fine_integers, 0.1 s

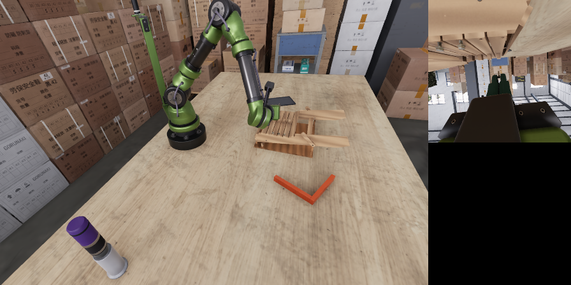R 307 -164 129, 67 65 -36, -72 69 -9, 6. Camera -134 -724 504, 27 76 -60, 91 -40 -10
30659,-16417,12866,-8310,17849,4423,597

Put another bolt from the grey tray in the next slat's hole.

28240,-19173,12749,-5866,17533,3082,13
